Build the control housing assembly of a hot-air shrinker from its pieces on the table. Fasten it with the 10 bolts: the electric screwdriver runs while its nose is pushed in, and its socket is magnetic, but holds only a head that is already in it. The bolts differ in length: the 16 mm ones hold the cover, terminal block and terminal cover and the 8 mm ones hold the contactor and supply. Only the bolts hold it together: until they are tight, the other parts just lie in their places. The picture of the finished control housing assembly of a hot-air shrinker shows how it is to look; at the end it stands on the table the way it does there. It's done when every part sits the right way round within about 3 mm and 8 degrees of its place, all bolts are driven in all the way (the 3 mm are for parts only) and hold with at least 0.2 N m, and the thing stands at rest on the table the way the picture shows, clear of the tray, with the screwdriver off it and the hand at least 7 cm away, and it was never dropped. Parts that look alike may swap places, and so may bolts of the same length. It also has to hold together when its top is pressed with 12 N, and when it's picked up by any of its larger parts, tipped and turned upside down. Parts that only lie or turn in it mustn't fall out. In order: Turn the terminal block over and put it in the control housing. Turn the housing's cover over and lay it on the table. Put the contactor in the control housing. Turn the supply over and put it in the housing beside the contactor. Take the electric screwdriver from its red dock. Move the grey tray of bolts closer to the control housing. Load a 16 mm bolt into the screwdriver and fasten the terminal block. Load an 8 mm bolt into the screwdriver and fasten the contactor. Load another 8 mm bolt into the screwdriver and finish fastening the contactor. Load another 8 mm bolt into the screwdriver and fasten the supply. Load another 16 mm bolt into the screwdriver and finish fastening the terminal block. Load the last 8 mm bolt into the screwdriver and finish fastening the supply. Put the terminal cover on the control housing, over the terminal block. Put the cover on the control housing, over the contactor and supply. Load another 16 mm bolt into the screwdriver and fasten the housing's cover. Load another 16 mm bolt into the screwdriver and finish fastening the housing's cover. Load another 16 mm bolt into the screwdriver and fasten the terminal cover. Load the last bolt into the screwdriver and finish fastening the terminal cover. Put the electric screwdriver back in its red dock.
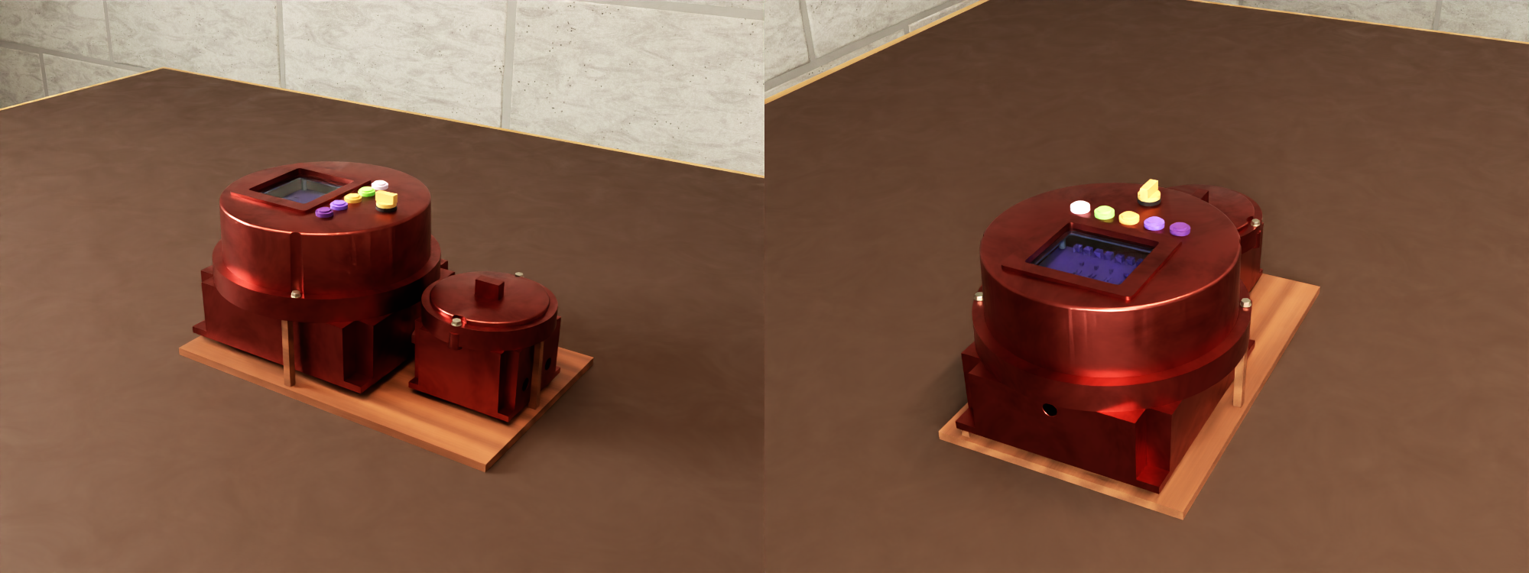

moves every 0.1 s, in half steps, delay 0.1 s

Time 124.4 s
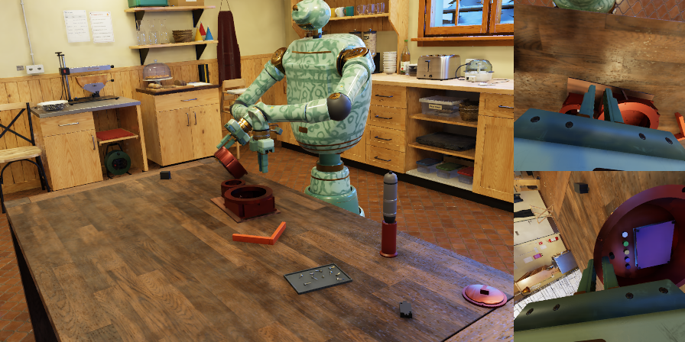C517 R456622727422555472552583519013e476596811 L498633671500600500541500409016e564571642

R513460503e500500497
R504470501
R500484500499500502500
hold
hold
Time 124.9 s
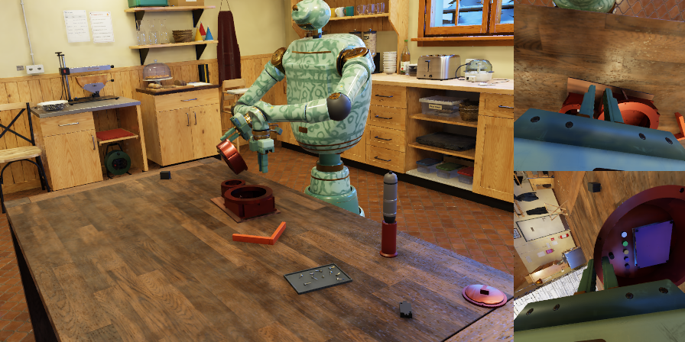C517 R458615728419550471547587517012e476596811 L498633671500600500541500409016e564571642

hold
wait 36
R503496500500498500500 L503496500
R505492496498490503500 L505484496
R510486490495480504500 L510468493500500500504
R514478485489470504500 L516446489
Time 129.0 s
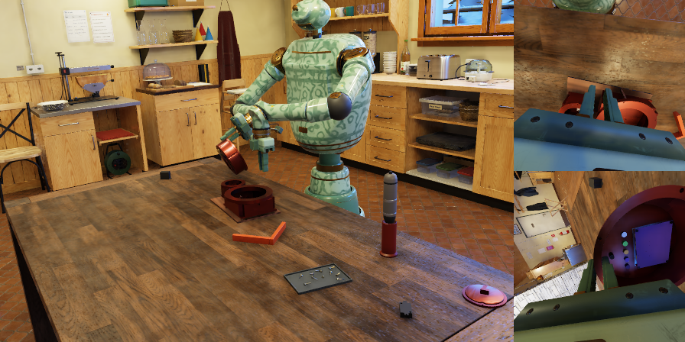C517 R459614726420548464544588519012e474593813 L499630670500600500541500409020e565569640

R517474481486462505500 L521426486500502500500
R519472479487458507500 L522412481
R520472480487456507500 L524406478501502498500
R519472482487456507500e471440541 L527404478
R519470485487456507500 L526402479501502498500
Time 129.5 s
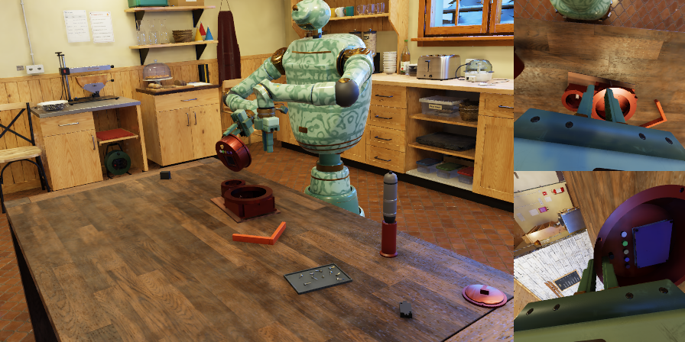C517 R463608721438537431532592521013e465579824 L505607665499600500540501408020e571555634

R521470486487458507500 L523408483
R521470489485458506500 L520422487500502497500
R526470492485458506500 L515444491
R530470498485456509500 L508466496503502500500
R536470500485456509500 L504486505509500505500
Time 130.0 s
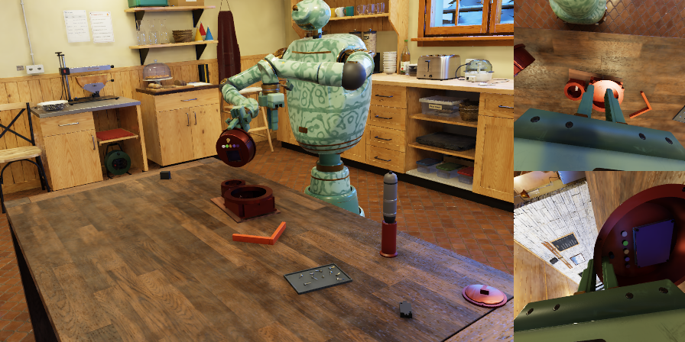C517 R469601718469523408518597518013e464569835 L509589662500600501538501408020e575543631

R539470502487458507500 L499500514520500507500
R542470504485458506500e512494530 L493506525531500512500
R538474504485460506500 L490508530538500516500
R526482502491470505500 L489506524532500514500
R522484497492478504500e532550517 L492504517523500510500
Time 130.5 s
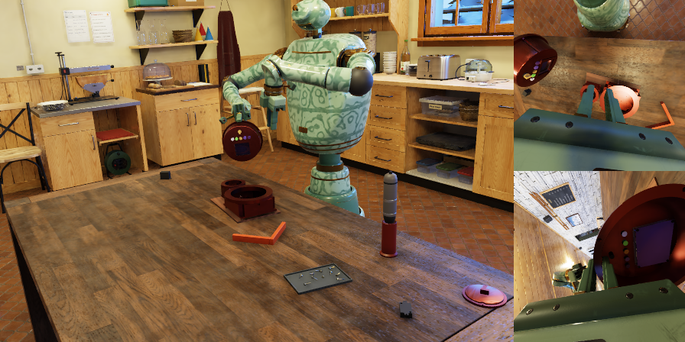C517 R478595718501511401508599511013e466568841 L508590667490596524537526411020e580549630

R518484496492482504500 L495502514518500509500e514526501
R509492502495488504500e567592514 L496502515518500509500
R505492504495488504500 L496502515518500509500
R514484501490480503500 L494502521527500511500
R524472498485468503500 L490504530541500516500
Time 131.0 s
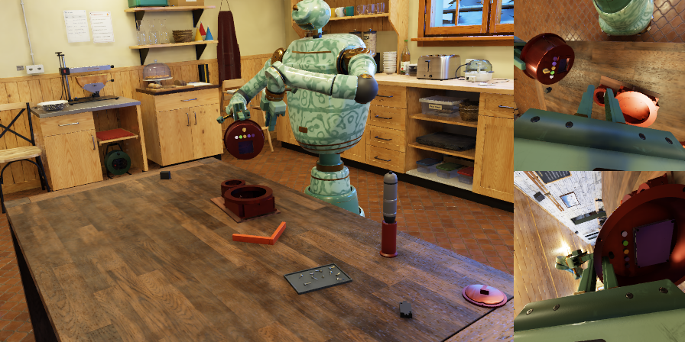C517 R482592719520507402503600508013e481588844 L506591672482588545534548419020e585557630

R522472497484468505500 L487504533547500521500
R517476498486474505500 L487504533549500522500
R510484500490484503500 L488502536550500521500
R504490501 L487502533550500521500
L487502533549500522500
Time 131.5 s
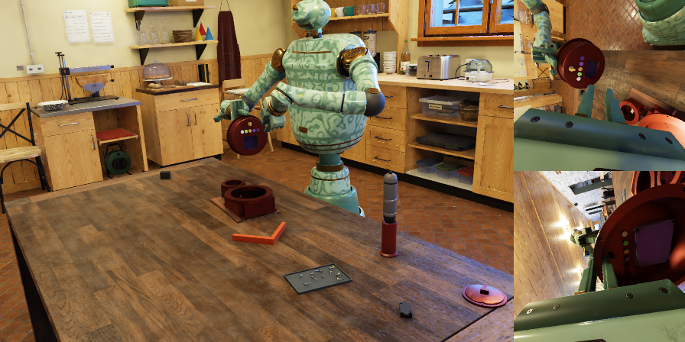C517 R486588718539500408499600500013e483593839 L502592680468555578521584449020e591570634

L488500531549498522500
L489498534550498521500
L485498539548500519500e494574544
L483500545538500516500e487574550
L481500551526500512500
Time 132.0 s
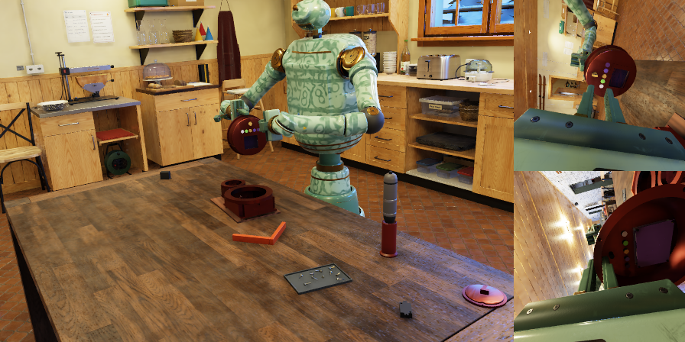C517 R486588718539500408499600500013e483593839 L498593690462511592504599489020e591588644

L480498553515500507500
L481498551508500503500
L486500545
L490502533
L495500519
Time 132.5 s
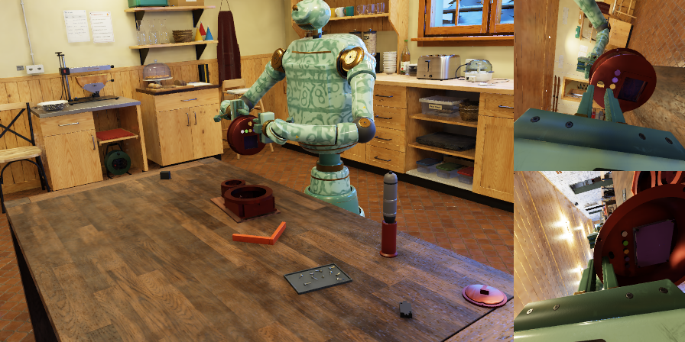C517 R486588718539500408499600500013e483593839 L493593702461503592501600497020e587594650

L500498507
hold
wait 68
L496500505
L491502511500502500500
L488504516499504502500
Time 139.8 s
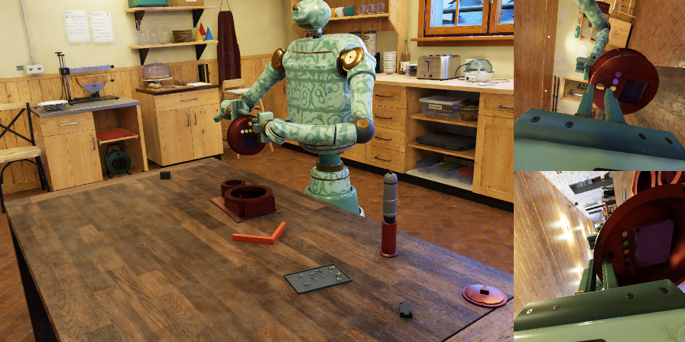C517 R486588718539500408499600500013e483593839 L492593703461503592501600497020e586594650

L487504520499506502500
L487502523
L490500523
L494500521
L495500516
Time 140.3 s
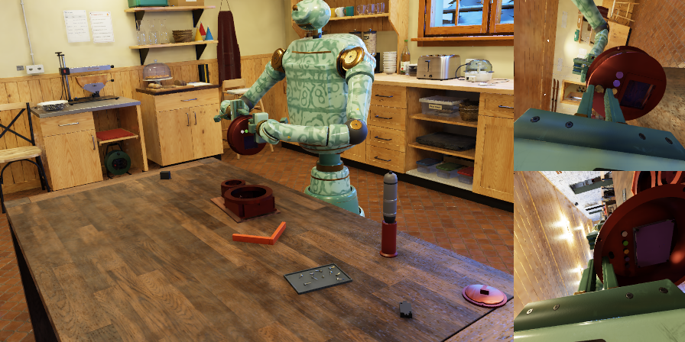C517 R486588718539500408499600500013e483593839 L489594709465503593500600497020e580596653

L496500512
L498498509
L501498506
hold
hold
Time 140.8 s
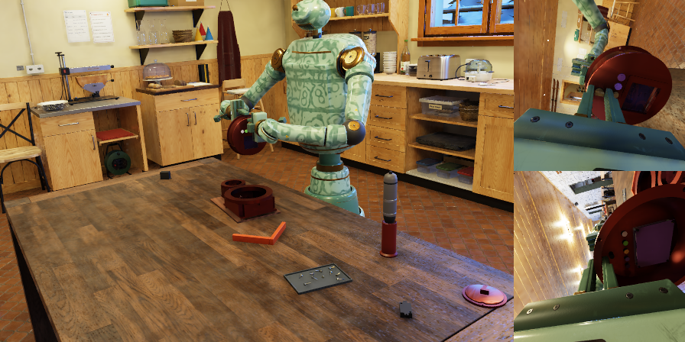C517 R486588719539500408499600500013e483593839 L488594711464503593500600496020e580596654

L502500501500500500480
hold
hold
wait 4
R503498500
hold
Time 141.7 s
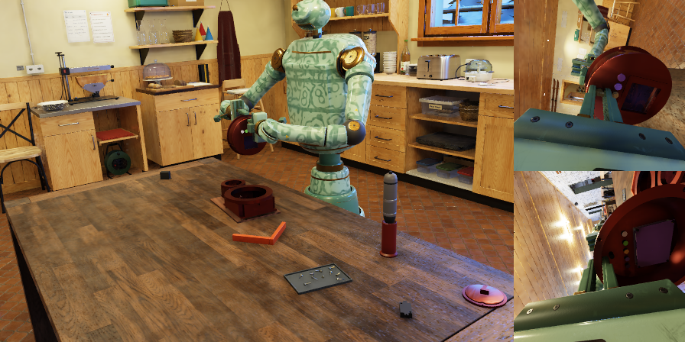C517 R486588718539500408499600500013e483593839 L488594711464503593500600497015e580596654

hold
L500498503
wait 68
R501498498500500500525
hold
hold
hold
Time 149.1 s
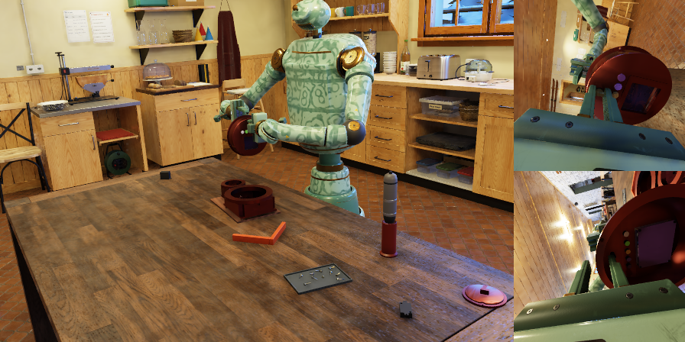C517 R486588718539500408499600500038e483593839 L488594711464504593500600496015e579596653

R499500504 L502494497
R496500515 L504496488
R490498530 L510496477
R480498553 L518496461500500500500
R470500575 L523496450496500499500
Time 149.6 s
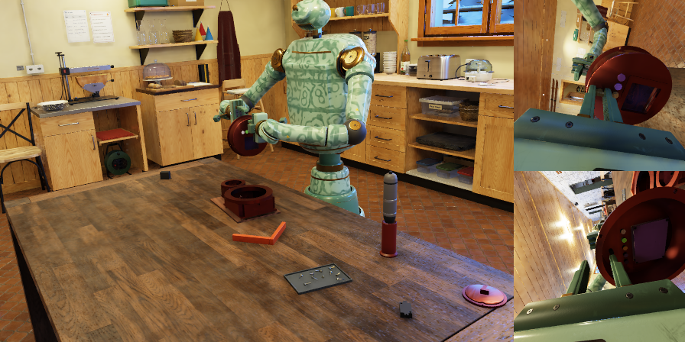C517 R484588723539500408499600500038e484591844 L489594708465504593500600496015e582595651

R466504587 L520498455482500494500
R462504592 L514498465469500488500
R463500590 L509498472463500486500
R468496581 L509498475463500486500
R478496559 L510496477464498485500
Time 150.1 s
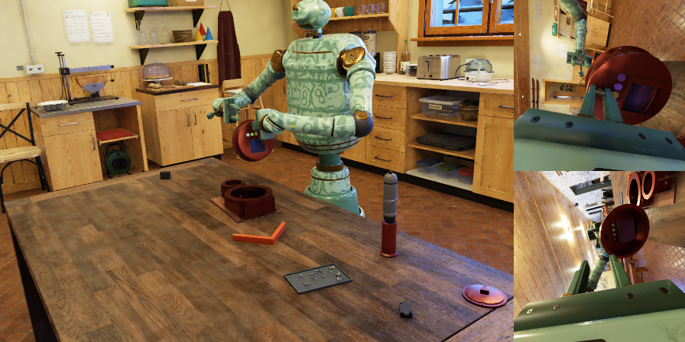C517 R474589746538500408499600500038e490581860 L493595697466531589510595471015e584583641

R486496537 L509496475461498485500
R494498518 L509498475461500485500
L509498475463500486500
L509496475463498486500
L511494473462498484500
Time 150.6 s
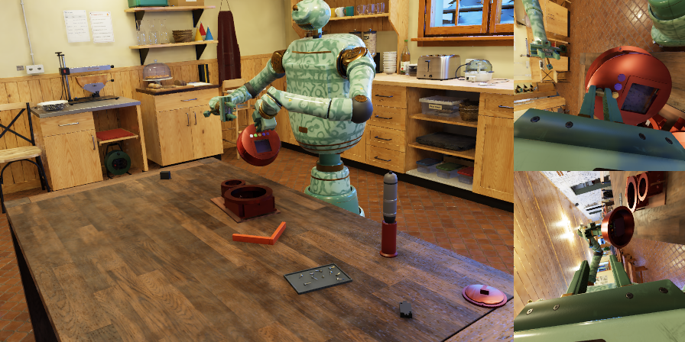C517 R472588753539500408499600500038e491579863 L496595690473565570524576439015e580569635

L511492473462500484500
L511492473461500485500
L511494473461500485500
L512490471461500485500
L512488471461500485500
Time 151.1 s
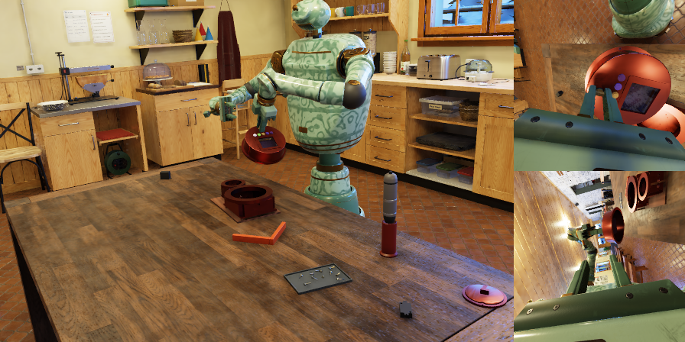C517 R472588753539500408499600500038e491579863 L499595683484590541534544417015e573556633

L512490471459500484500
L511492473461500482500
L511490476464500485500
L510490480471500488500
L507492488479500491500
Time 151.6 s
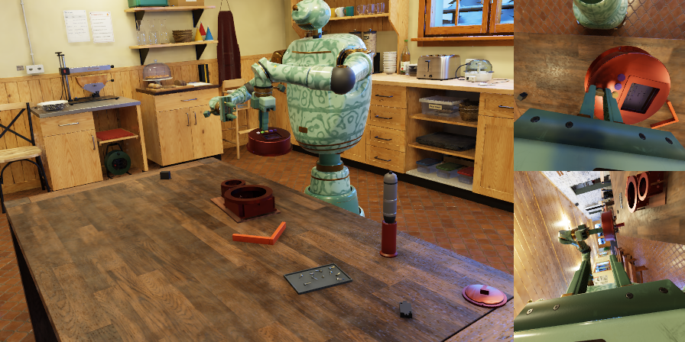C517 R472588753539500408499600500038e491579863 L501593676497600508538508408015e565544635

hold
L501496498
L503496500497500498500
hold
hold
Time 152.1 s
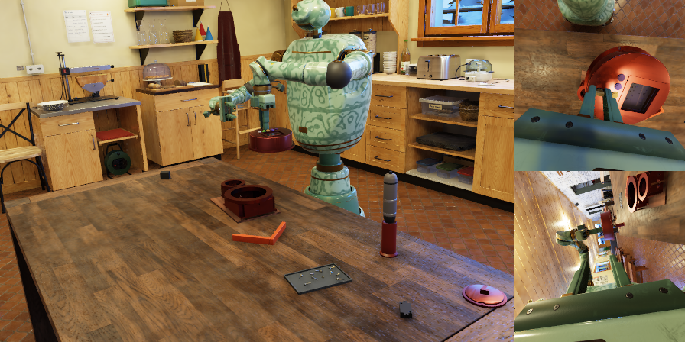C517 R472588753539500408499600500038e491579863 L502593674500600501539501408015e563542636

hold
hold
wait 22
R500498500
R496494495498504496500
R489488489499506489500
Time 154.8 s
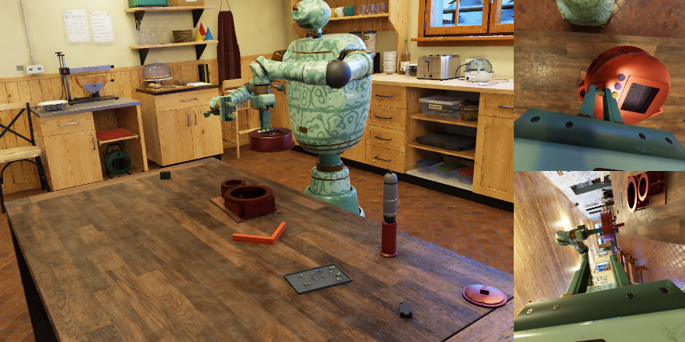C517 R471588752538499407500600499038e491579863 L502593675501600501539501408015e563543636

R482480484498510483500
R474472478499514479500e490500493
R466466472498518470500e485498491
R457460467497520465500
R450458464496522456500e482500484
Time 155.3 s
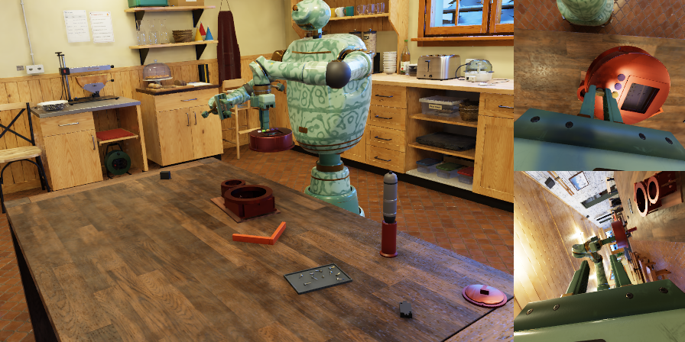C517 R463580746524490403524597496038e488580860 L502593675501600501539501408015e563543635

R445458463496524446500
R438458463497526438500e478496483
R432464463497526432500
R428472465499526426500
R428482465501526417500
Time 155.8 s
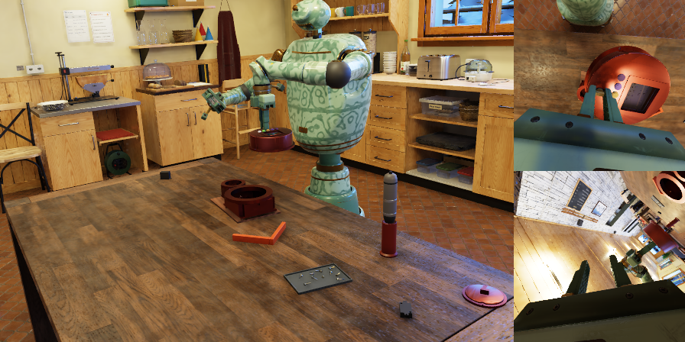C517 R446570735493482402571568483038e482580854 L502593675501600501539501408015e563543635

R432494468501528413500
R439508471502528408500
R448524475506528404500
R458538483510528402500e467474474
R468548493515532405500e468470476
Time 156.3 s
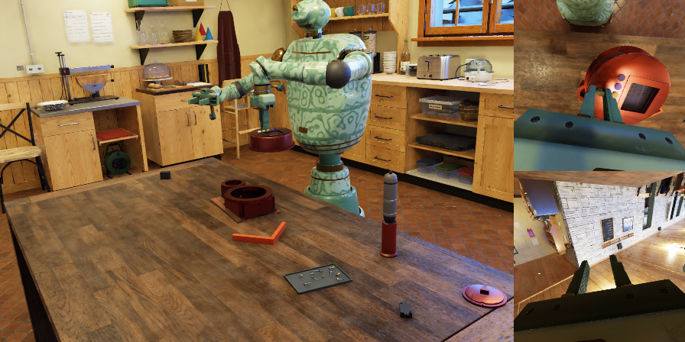C517 R430574727462506408592494462038e473575847 L502593675501600501539501408015e563543635

R480556507521534407500
R485554526524538413500e470450487
R493552548529540419500e474440495
R495542572534544430500e479436504
R500530588536544437500e485436509
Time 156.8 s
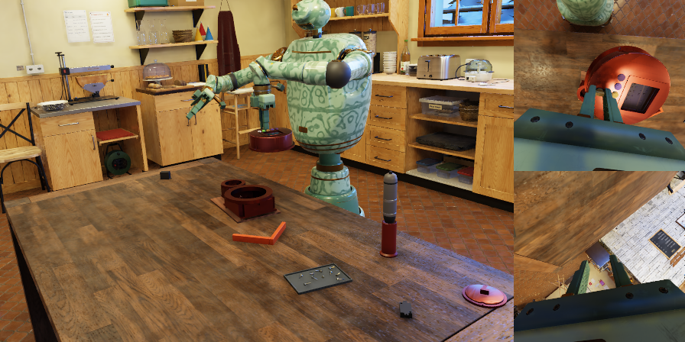C517 R426588736457558431547449428038e466562845 L502593675501600501539501408015e563543636

R504518604535546444500
R512504610533546450500e500442520
R519496613533544454500
R526488608532538459500e507450523
R531482604529536462500
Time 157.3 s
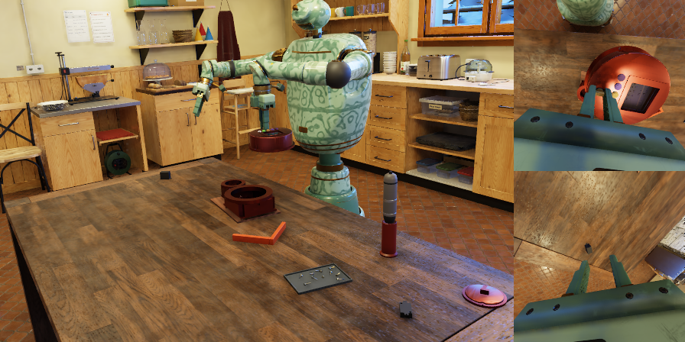C517 R430589765471590469491465407038e467547851 L502593675501600501539501408015e563543636

R534476594526532467500e513462523
R535474585522528471500
R534474574519524475500
R531476564517520478500
R529478555515516481500e512482514
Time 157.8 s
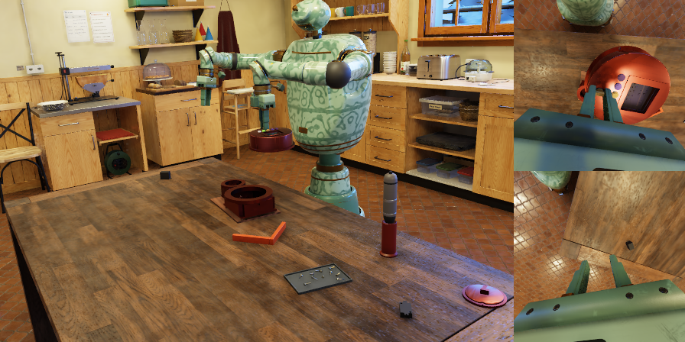C517 R439583786490599492461489409038e471540858 L502593675501600501539501408015e563543635

R526480545512512484500
R520482536509510489500
R515488527506506492500
R509492517505504494500
R505496509
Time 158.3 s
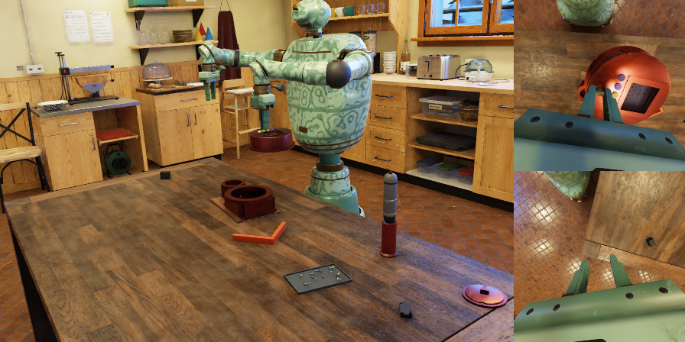C517 R443579795499600500453499412038e474538860 L502593675501600501539501408015e563543636

hold
hold
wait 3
L499498504
L492504514
L482514529
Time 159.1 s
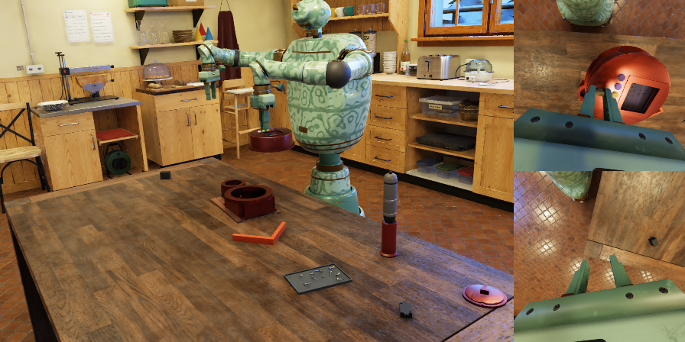C517 R444579795500600500453500412038e474538860 L501593675501600501539501408015e562543636

L473526545496502499500e456524524
L466532557
L463536562497500500500
R502498501 L463534562
L464536560
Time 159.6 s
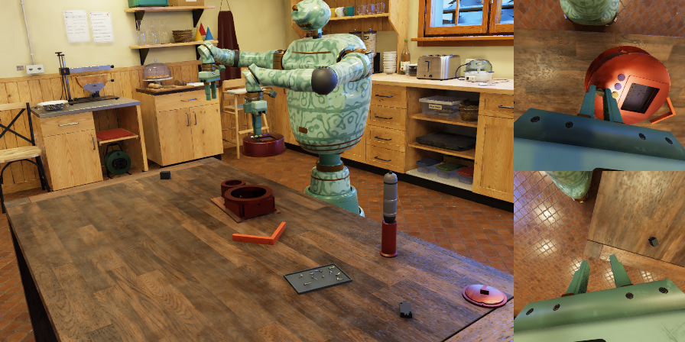C517 R443579795500600500453500412038e474538860 L494601687501600500538500408015e551548643

L462538559497500500500
L462540559
L461536561
L463534562
L463536565
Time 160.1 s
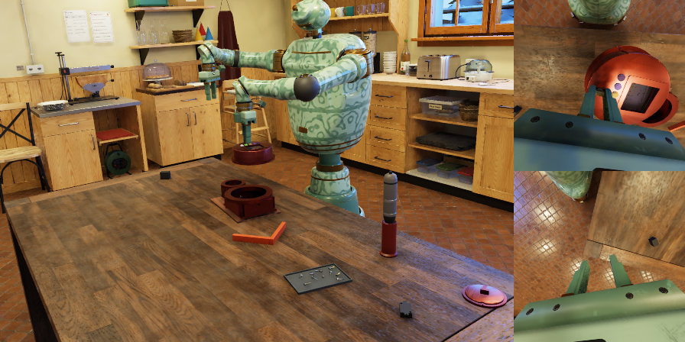C517 R444579796500600500453500412038e474538860 L482613705501600500538500408015e536556660

L463538565497500500500
L463538565494500501500
L465538562
L468540558
L469544554497500500500
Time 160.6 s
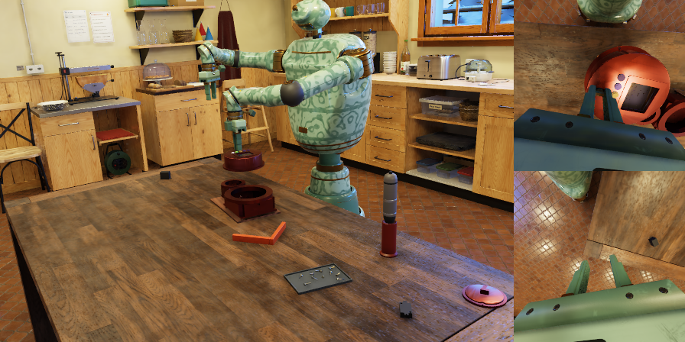C517 R444579796500600500453500412038e474538860 L472625722501600498538498408015e527563679

L474550541496500499500
L487558520
L496552505
L501538498
L502522497
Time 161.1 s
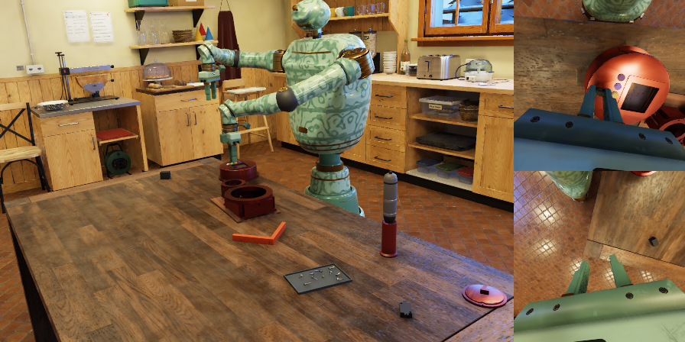C517 R444579796500600500453500412038e474538860 L467640729501600497538497408015e526570691

L501514498
L502508501
hold
L501496498
hold
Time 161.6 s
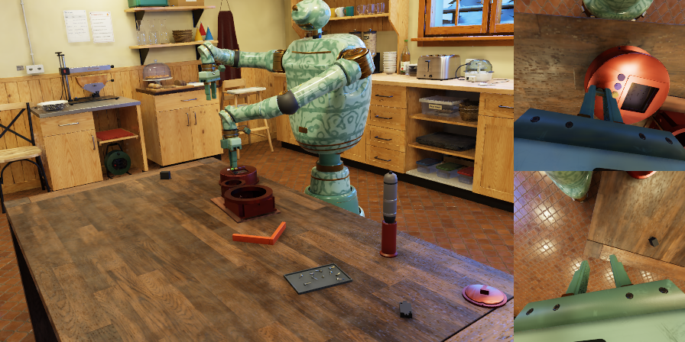C517 R444579796500600500453500412038e474538860 L467643729501600497538497408015e526572692

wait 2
L500498500
L500500500
L501502498
L501502498
L500500500
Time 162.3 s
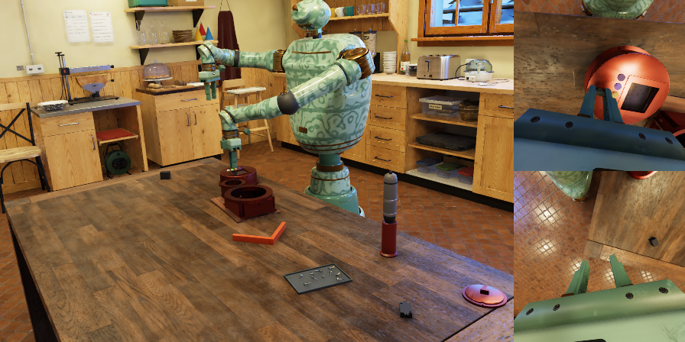C517 R444579796500600500453500412038e474538860 L467644728501600497538497408015e526572693

L499500502
L500500500
L503500500
hold
L501500498502498501514
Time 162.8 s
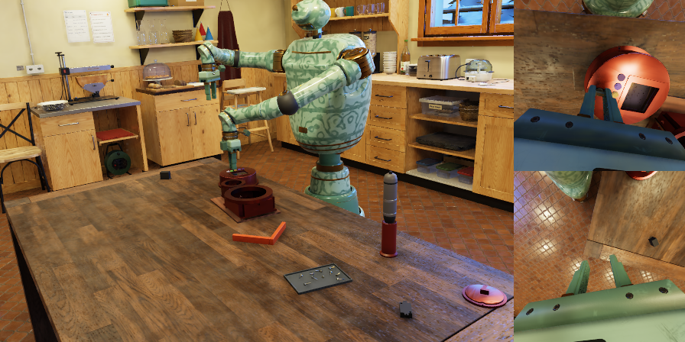C517 R444579796500600500453500412038e474538860 L467645729501600497538497408015e526573694

L501500498502498501505
hold
hold
hold
hold
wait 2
